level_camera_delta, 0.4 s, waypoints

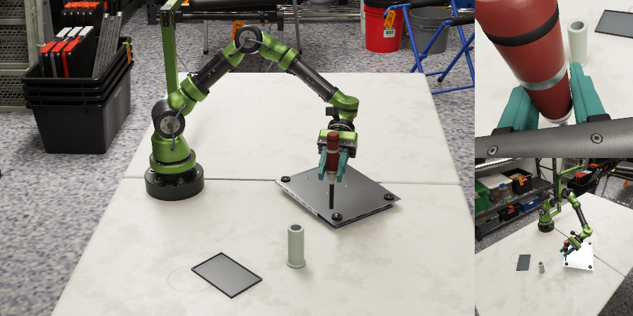R 193 855 1502, -28 44 -85, -95 0 32, 34. Camera 1019, -2 47 88, 100 4 0

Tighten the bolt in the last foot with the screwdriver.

R500507500500500500466
